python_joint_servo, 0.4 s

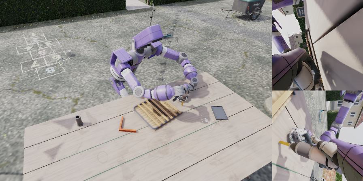R joints 98 14 -42 66 99 -78 -123, 630 54 166, 52 61 -60, -77 64 -1, 0, tips 71 93 79, 21 35 82, 5 37 72, -12 43 47. L joints 97 46 -86 78 -29 56 9, 558 74 17, 54 -71 -45, 80 60 0, 0, tips 18 -40 106, 19 -53 107, 7 -44 68, -10 -42 60. Torso joints 318. Base. Camera 1062 -961 1063, -55 53 -64, 70 72 -1
right.servo_j([1.706, 0.251, -0.732, 1.148, 1.730, -1.363, -2.146])
right.gripper.move(0.000)
right.move_thumb(0.071, 0.093, 0.079)
right.move_index(0.021, 0.035, 0.082)
right.move_middle(0.005, 0.037, 0.072)
right.move_ring(-0.012, 0.043, 0.047)
left.servo_j([1.695, 0.802, -1.502, 1.356, -0.499, 0.971, 0.150])
left.gripper.move(0.000)
left.move_thumb(0.018, -0.040, 0.106)
left.move_index(0.019, -0.053, 0.107)
left.move_middle(0.007, -0.044, 0.068)
left.move_ring(-0.010, -0.042, 0.060)
torso.move(0.318)
base.move(0.000, 0.000, 0.000)

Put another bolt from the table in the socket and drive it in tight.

right.servo_j([1.709, 0.251, -0.734, 1.147, 1.731, -1.367, -2.140])
right.move_thumb(0.065, 0.095, 0.081)
right.move_index(0.021, 0.034, 0.076)
right.move_middle(0.005, 0.038, 0.065)
right.move_ring(-0.013, 0.045, 0.046)
left.servo_j([1.685, 0.777, -1.502, 1.330, -0.504, 0.962, 0.143])
left.move_thumb(0.018, -0.042, 0.105)
left.move_index(0.019, -0.052, 0.107)
left.move_middle(0.007, -0.044, 0.067)
